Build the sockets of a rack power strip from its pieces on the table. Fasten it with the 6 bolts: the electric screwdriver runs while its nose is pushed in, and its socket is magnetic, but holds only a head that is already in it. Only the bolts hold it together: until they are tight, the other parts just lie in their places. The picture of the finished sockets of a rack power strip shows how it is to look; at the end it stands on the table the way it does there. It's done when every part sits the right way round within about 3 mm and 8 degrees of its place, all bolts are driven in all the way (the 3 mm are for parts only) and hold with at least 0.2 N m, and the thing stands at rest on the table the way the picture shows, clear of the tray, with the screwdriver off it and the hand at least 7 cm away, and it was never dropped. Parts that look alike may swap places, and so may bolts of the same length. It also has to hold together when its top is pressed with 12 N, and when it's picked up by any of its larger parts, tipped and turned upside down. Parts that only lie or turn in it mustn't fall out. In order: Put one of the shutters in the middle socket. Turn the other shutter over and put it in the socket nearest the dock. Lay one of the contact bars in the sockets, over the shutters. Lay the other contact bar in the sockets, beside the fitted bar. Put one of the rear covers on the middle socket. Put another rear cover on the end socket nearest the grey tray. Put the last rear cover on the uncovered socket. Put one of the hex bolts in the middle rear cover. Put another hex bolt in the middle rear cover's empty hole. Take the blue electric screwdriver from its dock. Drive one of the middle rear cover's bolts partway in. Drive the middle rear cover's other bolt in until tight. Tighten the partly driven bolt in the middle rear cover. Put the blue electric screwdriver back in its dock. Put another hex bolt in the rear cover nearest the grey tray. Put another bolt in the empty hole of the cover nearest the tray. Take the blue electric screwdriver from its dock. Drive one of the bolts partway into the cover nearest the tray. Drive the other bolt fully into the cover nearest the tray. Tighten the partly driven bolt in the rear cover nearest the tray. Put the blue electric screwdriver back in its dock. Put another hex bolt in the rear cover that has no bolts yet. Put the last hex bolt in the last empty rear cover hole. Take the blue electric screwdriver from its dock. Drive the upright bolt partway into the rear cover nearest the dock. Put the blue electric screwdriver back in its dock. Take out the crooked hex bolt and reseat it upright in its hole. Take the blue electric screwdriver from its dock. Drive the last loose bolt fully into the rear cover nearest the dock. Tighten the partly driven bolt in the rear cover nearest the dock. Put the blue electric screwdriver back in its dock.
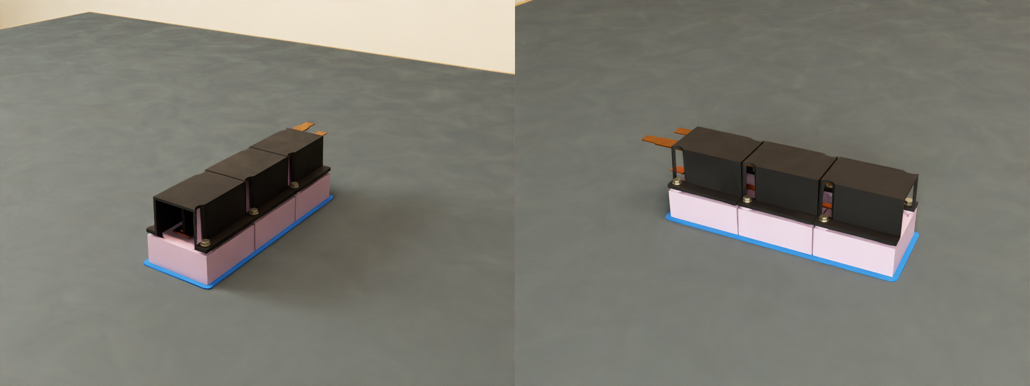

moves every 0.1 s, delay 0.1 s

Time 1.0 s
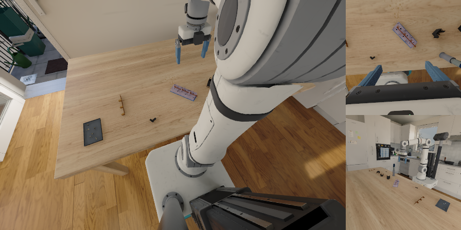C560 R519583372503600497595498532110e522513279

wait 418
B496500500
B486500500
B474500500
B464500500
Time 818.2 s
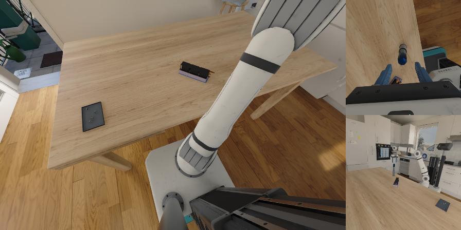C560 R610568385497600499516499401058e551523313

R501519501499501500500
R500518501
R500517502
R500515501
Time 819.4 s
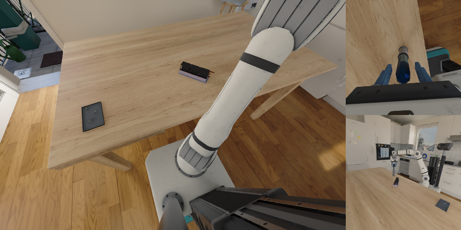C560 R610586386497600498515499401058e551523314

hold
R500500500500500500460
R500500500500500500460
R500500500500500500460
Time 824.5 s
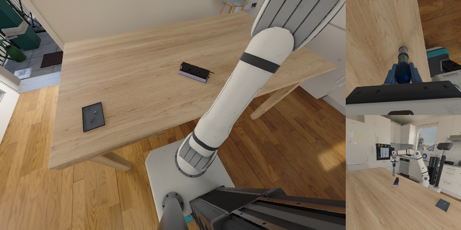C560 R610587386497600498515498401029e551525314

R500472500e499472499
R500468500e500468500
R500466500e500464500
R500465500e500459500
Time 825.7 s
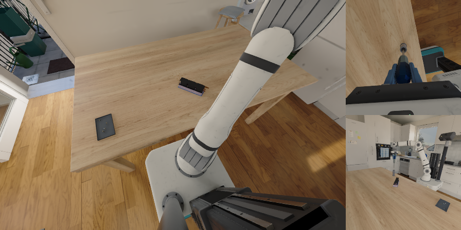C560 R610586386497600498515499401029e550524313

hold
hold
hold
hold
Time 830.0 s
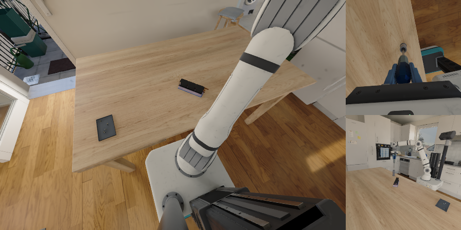C560 R610587386497600498516498401029e550523314

R478502501500481500500
R471504502500477500500
R467505502500474500500
R466506502500472500500
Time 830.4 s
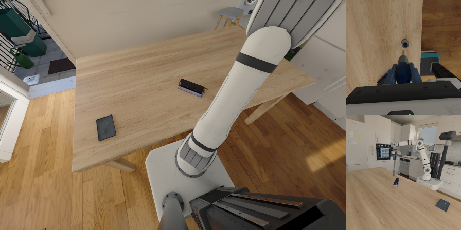C560 R601589387498600497541498409029e546521311

R465505502500472500500
R465505503500472500500
R465504503500472501500
R466504503500472501500
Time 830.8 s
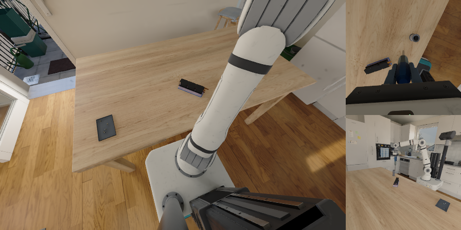C560 R586592389500600497574498433029e539519308

R465504503500472500500
R465505503500472500500
R466504503500472500500
R466504502499472500500
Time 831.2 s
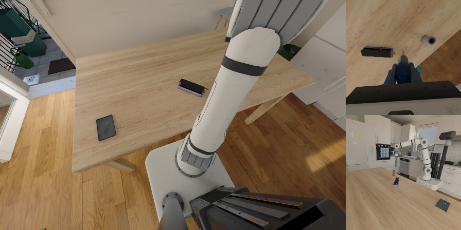C560 R571594390501600496595498469029e534517306

R465504502499472500500
R466504502500472501500
R467504502500473501500
R467505503500473500500
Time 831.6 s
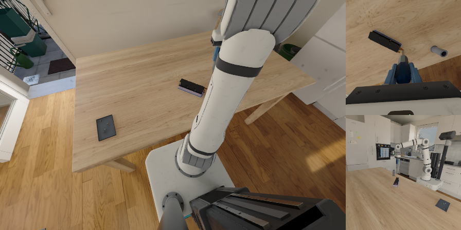C560 R555596391502600496599498510029e530516304

R466505504500472500500
R466505504500472501500
R466505503500472501500
R466505503500472500500
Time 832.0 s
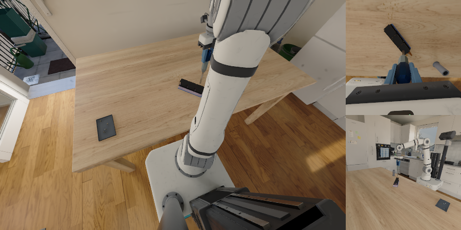C560 R541599393504600497587498549029e527516304

R466504503500473500500
R470506502500476500500
R476508501500480500500
R484512501500486501500
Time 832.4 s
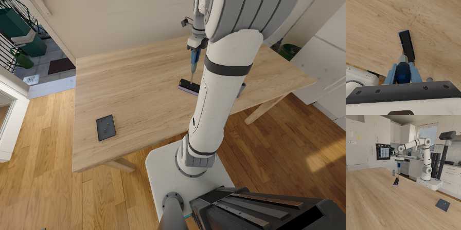C560 R526602394505600499562498579029e523516305

R491515502500492501500
R496516502
R499513501
R500508500
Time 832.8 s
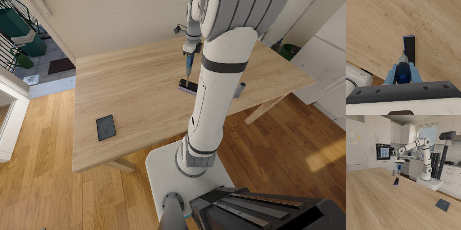C560 R521608394504600499550499587029e522517307

R501504499
R501502499
hold
R500499500
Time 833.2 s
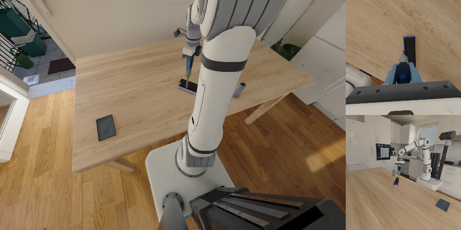C560 R522611394504600499550499587029e522517308

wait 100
R501500501
R502502506
R503504509499500499500
R503504508
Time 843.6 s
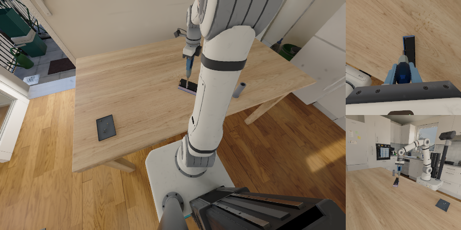C560 R522612395504600499550499587029e523518310

hold
hold
hold
hold
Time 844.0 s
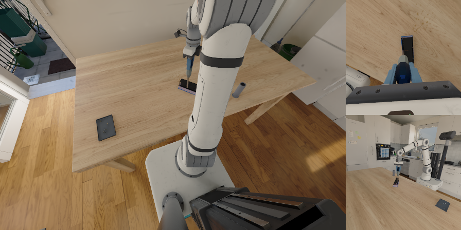C560 R523613397505600498550499587029e523518312

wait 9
R501499499501500501500
hold
hold
hold
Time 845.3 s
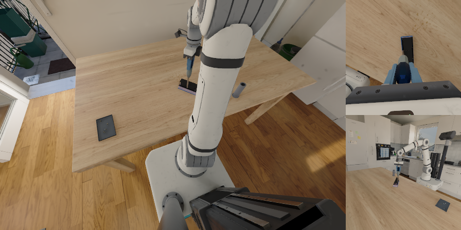C560 R523613397504600499550499587029e523518311

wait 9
R500500500
R500502500
hold
hold
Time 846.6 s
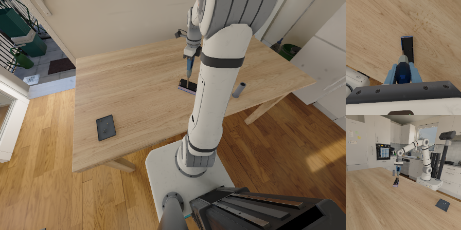C560 R523613397504600499550499587029e523518312

hold
R500499499
hold
hold
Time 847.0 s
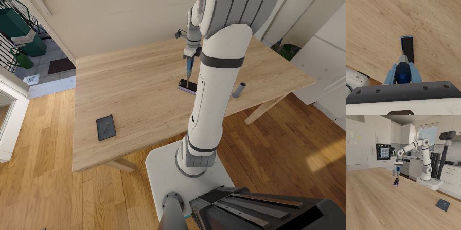C560 R523614397504600499550499587029e523518312

hold
hold
hold
hold
hold
hold
hold
R500500500
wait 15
R500499500501500500500
hold
hold
hold
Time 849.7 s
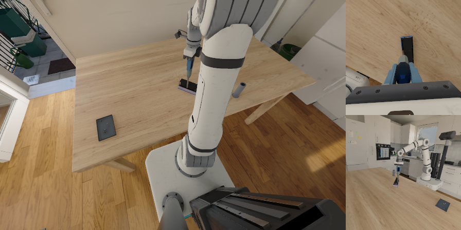C560 R523614397504600500550498587029e523518311

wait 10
R501500500
R501504500e500505500
R500506500
hold
R500504500
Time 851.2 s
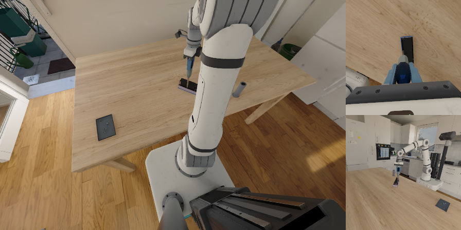C560 R523613397504600500550498587029e523518312

R500504500
hold
hold
hold
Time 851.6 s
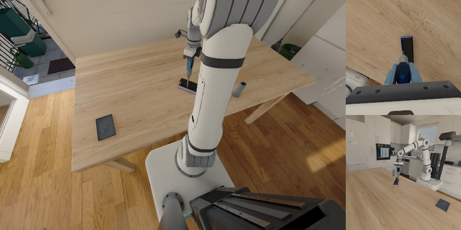C560 R523613397504600500550498587029e523518312

hold
hold
hold
hold
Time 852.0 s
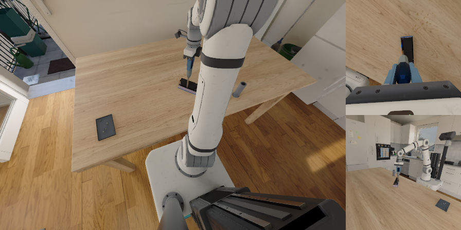C560 R523613397504600500550498587029e523518312

hold
hold
hold
hold
